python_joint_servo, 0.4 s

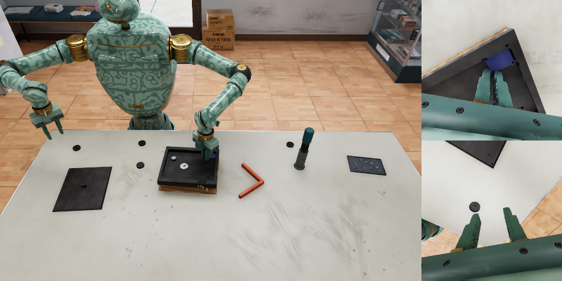R joints 94 60 -79 115 126 -117 49, 466 -281 153, 0 0 -100, 70 -71 0, 40. L joints 87 63 -87 99 -128 96 143, 505 356 58, 1 -1 -100, 71 71 0, 8. Torso joints 242. Base. Camera 1412 388 991, -74 -1 -68, -1 100 0
right.servo_j([1.632, 1.044, -1.382, 2.004, 2.207, -2.035, 0.850])
right.gripper.move(0.040)
left.servo_j([1.519, 1.095, -1.521, 1.734, -2.226, 1.669, 2.501])
left.gripper.move(0.008)
torso.move(0.242)
base.move(0.000, 0.000, 0.000)

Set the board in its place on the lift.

left.servo_j([1.519, 1.093, -1.522, 1.731, -2.225, 1.669, 2.500])
left.gripper.move(0.013)
